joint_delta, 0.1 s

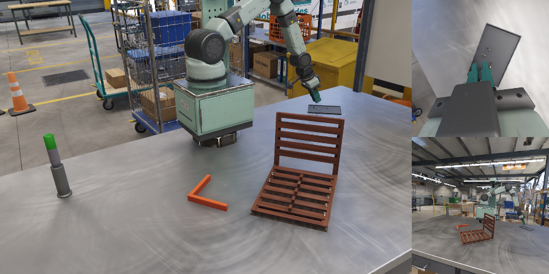R joints -99 59 -9 101 10 -5 9, 4 546 49, 10 44 -89, 97 -23 0, 11. Camera 1164 -625 656, -80 40 -44, 47 88 -6

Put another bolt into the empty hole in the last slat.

R495503498504501491501500
